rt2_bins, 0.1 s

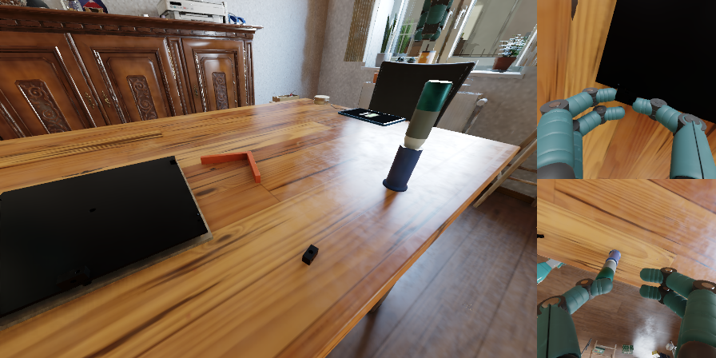R 582 -304 1021, 0 0 -100, 80 -59 0, 32, tips 0 -25 129, 12 24 131, -12 23 130. L 483 464 807, 0 0 -100, -70 -72 0, 12, tips 0 15 132, 12 -19 134, -12 -9 130. Base. Camera 193 -6 1000, 84 -6 -54, -7 -100 0

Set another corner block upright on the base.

0 128 128 128 128 128 128 190 128 128 128 128 128 128 128 128 128 128 129 127 128 128 128 255 128 128 128 128 128 128 128 128 128 128 128 128
